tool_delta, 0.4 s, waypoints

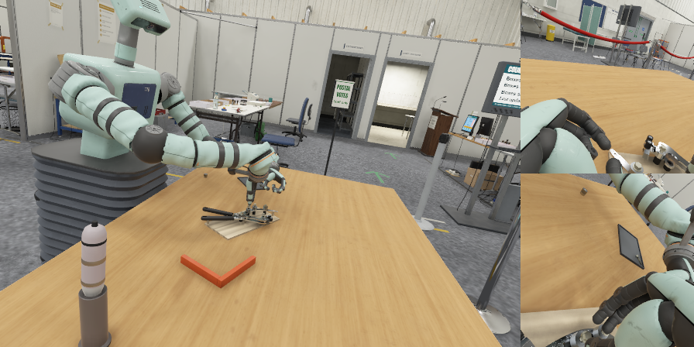R 19 381 900, -1 100 0, 4 0 100, 13, tips 12 26 104, 20 52 105, 5 53 105. L 88 376 989, -39 50 -77, -89 0 45, 4, tips 14 -27 91, 15 -52 92, 5 -36 62. Base. Camera 449, 4 30 95, 99 -14 0

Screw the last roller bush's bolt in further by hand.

R500501517499499500499t500500500i500500500m500499500 L500500500500500500501t500500500i500500500m500500500 B500500500
